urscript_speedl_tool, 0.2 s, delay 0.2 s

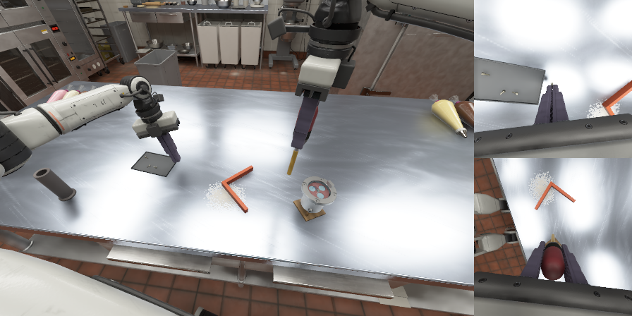R 141 250 316, 0 100 0, 47 0 88, 36. L -222 466 465, 21 97 -8, 97 -20 12, 2. Base. Head 18 45. Camera 511, 0 71 71, 100 0 0

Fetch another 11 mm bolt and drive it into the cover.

speedl(in_tool([0.000, 0.000, 0.000, 0.00, 0.00, 0.00]), a=5) # right
rq_move(204) # right
speedl(in_tool([-0.045, 0.149, 0.036, -0.59, -0.03, 1.05]), a=5) # left
rq_move(255) # left
set_base([0.000, 0.000, 0.00])
set_head([0.00, 0.00])
